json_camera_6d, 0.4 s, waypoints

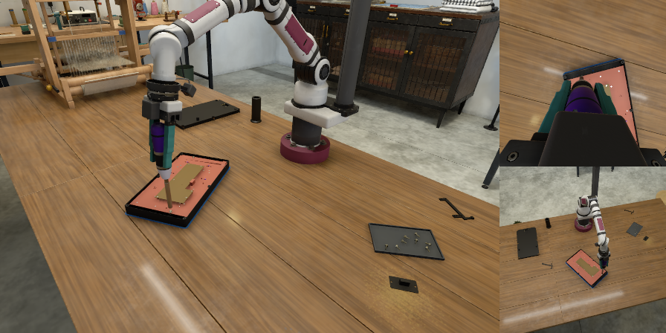R -201 -16 719, -13 92 36, -79 -32 52, 34. Camera 538, 1 -86 -52
{"arm": {"position": [-0.201, -0.016, 0.719], "rotation": [-0.592, 0.216, -0.777, -0.795, -0.316, 0.518], "gripper": 0.034}}

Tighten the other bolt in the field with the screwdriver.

{"arm": {"position": [-0.200, -0.008, 0.723], "rotation": [-0.592, 0.216, -0.776, -0.795, -0.316, 0.518], "gripper": 0.000}}
